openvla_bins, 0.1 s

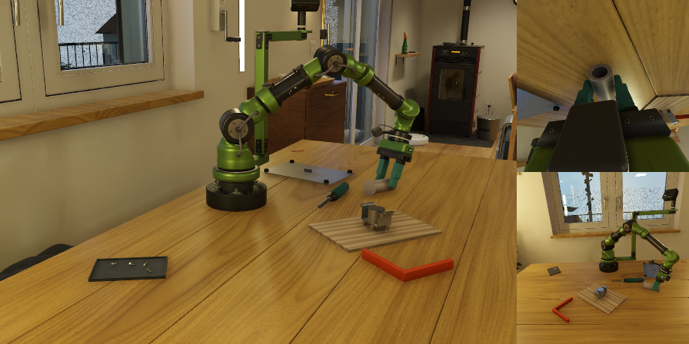R 382 29 1659, -28 96 4, 60 20 -77, 41. Camera 1244, 1 -97 -26

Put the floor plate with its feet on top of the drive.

128 128 128 128 128 128 156
